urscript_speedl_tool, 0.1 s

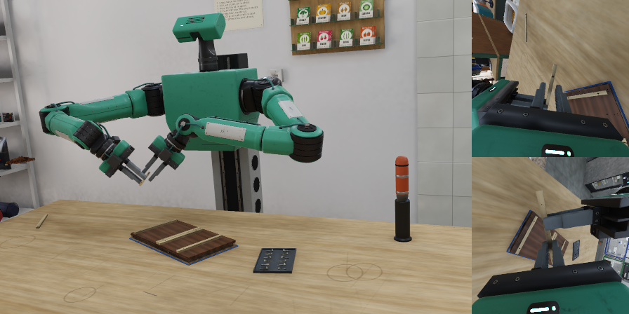R -324 349 1536, 70 71 0, 71 -70 0, 9. L -310 349 1586, -71 71 1, 71 71 1, 20. Base. Camera 528, -1 19 98, 100 8 0

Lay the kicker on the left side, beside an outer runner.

speedl(in_tool([0.000, 0.000, 0.000, 0.00, 0.00, 0.00]), a=5) # right
rq_move(254) # right
speedl(in_tool([0.000, 0.000, 0.000, 0.00, 0.00, 0.00]), a=5) # left
rq_move(254) # left
set_base([0.000, 0.000, 0.00])
